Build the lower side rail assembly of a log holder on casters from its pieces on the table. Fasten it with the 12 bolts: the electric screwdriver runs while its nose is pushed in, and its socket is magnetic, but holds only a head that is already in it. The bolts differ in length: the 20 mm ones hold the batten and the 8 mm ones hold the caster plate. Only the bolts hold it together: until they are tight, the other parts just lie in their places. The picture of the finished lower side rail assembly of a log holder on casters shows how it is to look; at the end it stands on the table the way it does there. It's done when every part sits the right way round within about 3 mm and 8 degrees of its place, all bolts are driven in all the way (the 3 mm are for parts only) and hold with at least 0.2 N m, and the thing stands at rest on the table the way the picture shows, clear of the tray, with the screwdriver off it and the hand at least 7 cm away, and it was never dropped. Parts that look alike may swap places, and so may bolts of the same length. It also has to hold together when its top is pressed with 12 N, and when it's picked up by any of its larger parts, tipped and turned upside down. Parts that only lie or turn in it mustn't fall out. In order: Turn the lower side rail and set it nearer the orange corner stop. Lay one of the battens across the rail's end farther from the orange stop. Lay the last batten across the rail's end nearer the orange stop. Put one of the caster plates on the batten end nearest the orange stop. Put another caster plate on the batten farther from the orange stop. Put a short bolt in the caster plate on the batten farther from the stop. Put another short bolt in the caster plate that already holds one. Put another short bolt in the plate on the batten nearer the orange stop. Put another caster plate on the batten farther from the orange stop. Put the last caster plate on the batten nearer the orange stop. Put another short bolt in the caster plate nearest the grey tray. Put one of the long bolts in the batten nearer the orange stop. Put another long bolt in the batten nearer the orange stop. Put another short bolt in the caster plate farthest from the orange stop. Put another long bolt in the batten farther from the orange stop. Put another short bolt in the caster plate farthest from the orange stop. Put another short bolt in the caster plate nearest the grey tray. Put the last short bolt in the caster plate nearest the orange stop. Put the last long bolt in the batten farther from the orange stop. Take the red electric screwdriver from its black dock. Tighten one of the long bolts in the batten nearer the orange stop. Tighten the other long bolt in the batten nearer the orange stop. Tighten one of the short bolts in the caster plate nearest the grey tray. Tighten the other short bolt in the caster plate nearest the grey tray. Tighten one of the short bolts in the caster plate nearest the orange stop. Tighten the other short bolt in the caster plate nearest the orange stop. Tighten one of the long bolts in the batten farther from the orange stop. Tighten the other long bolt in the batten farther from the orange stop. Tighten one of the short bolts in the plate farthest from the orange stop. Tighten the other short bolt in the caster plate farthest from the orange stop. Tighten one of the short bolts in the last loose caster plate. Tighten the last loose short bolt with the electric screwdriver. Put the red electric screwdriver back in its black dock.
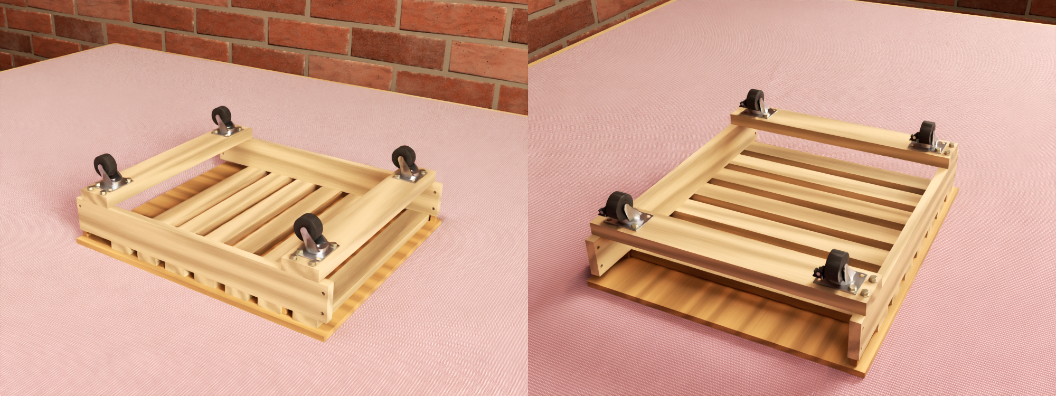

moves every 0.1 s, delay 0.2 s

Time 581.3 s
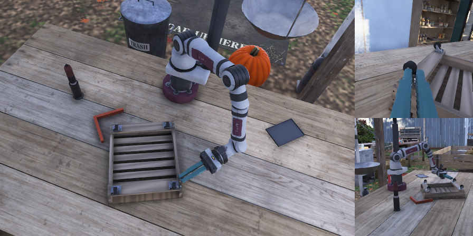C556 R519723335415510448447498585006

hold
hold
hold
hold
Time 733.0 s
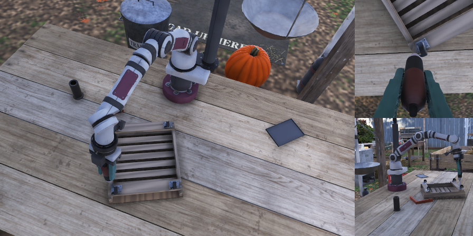C556 R459699328491598484588500452030

R499490502500501500500
R498483504500503500500
R495480510501507499500
R492481518501511499500
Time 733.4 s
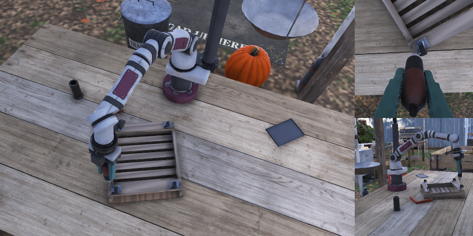C556 R459697328491598484588500452030

R487485528500517499500
R483490539501522499500
R480494545501526498500
R478497547501528498500
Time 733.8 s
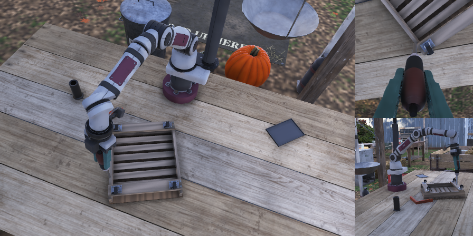C556 R455689336490598486578499438030

R478498548502529499500
R479498548502530499500
R478498548501530499500
R478498549501530499500
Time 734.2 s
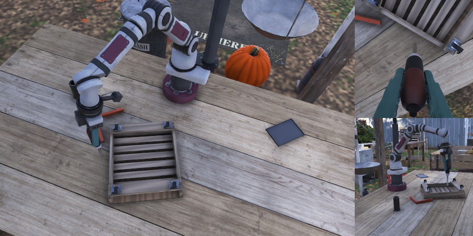C556 R446688355488599491547498412030

R478498549502530500500
R477497549502529500500
R478497549502529500500
R478498549502530500500
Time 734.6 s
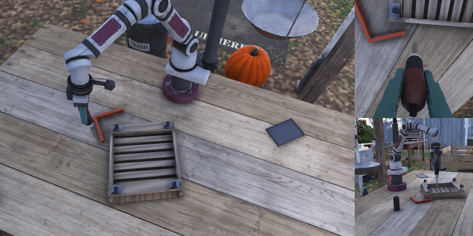C556 R435687376487599498504498400030

R478498548501530500500
R477498548501530501500
R478497548502529501500
R479497548502529501500
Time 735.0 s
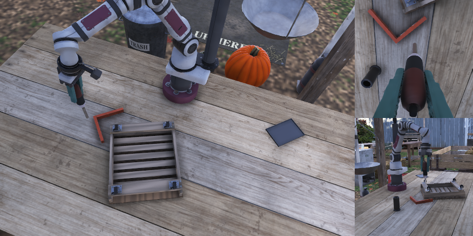C556 R425686396488599504461499408030

R479497549502530501500
R479497548502530501500
R480498546502528501500
R481500544502527501500
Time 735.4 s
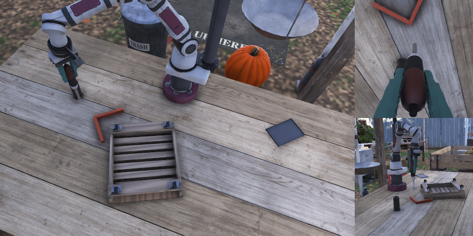C556 R415685417491599511425500434030

R483504539502524502500
R486510531502519502500
R490518522502513501500
R493525514501508501500
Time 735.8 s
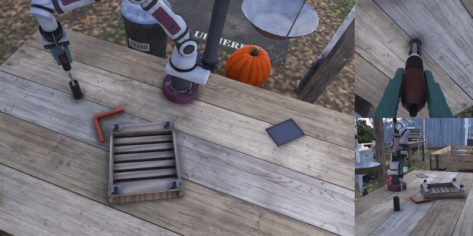C556 R406685435495599515405500468030

R497529507501504501500
R500530502
R501527500500500500500
R500522500
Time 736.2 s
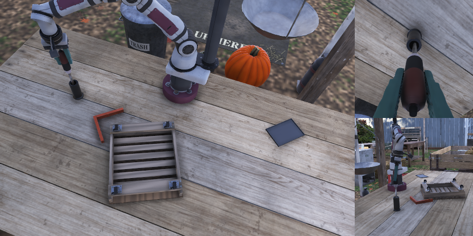C556 R403696442496598518402500482030

R500515500
R501510500
R500505500
R500501500
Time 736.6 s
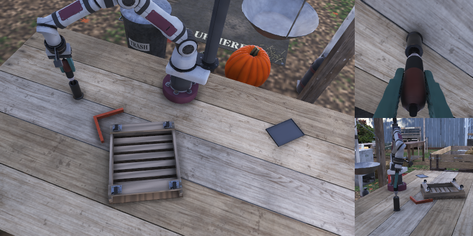C556 R403706442496598518402500482030

hold
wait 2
R500500500
R500502500
R500504500
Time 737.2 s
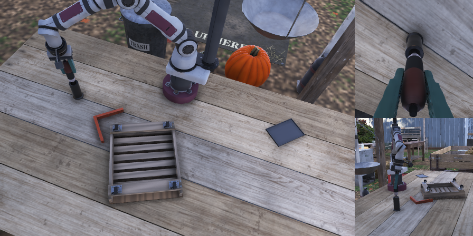C556 R403707442496598518402500482030

R501507500
R501509500
R501509500
R500507500
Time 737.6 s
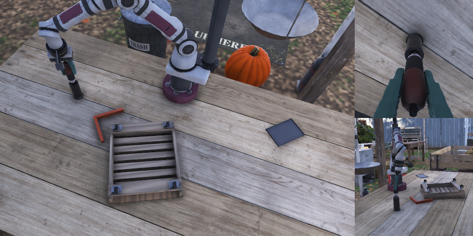C556 R403709442496598518402500482030

R500504499
R500502499
hold
hold
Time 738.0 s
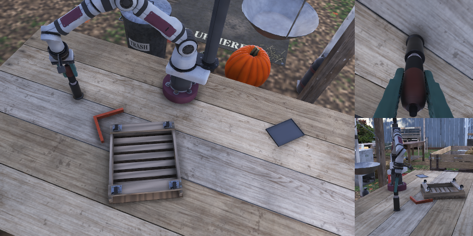C556 R403713442496598518402500482030

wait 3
R500500500499500500514
R500500500499500500512
hold
hold
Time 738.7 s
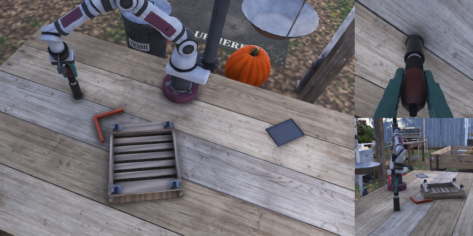C556 R403713442496598518402499482030

R500500501500500499508
hold
R500500500
hold
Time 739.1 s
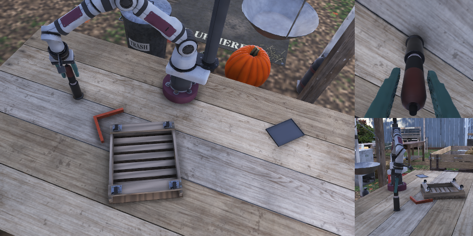C556 R403713442497598517402500482042

R500497499
R500493499
R500487498
R501479496
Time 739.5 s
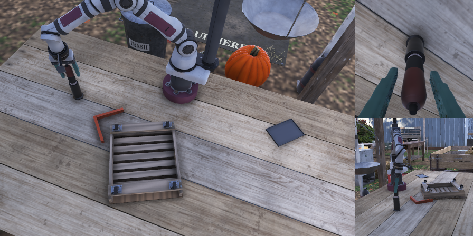C556 R403713442497598517402500482050

R501473495
R501471495
R501470495
R501469496
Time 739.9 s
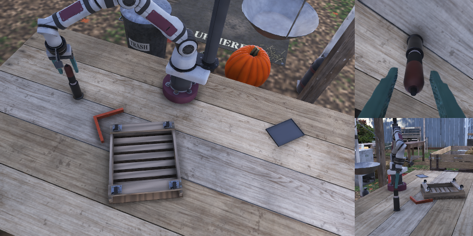C556 R403704441496598517402500482050

R501473497
R500481498
R500490499
R500496499
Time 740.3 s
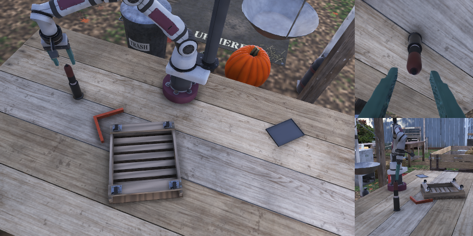C556 R404691439496598517402499482050

hold
hold
hold
hold
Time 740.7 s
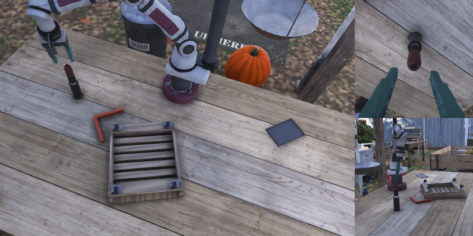C556 R404688438497598517402500482050

hold
hold
hold
hold
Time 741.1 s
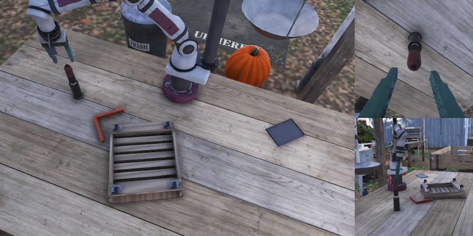C556 R404688438497598517402500482050

hold
hold
hold
hold
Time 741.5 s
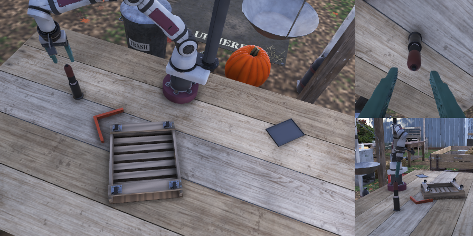C556 R404688438497598517402500482050

done
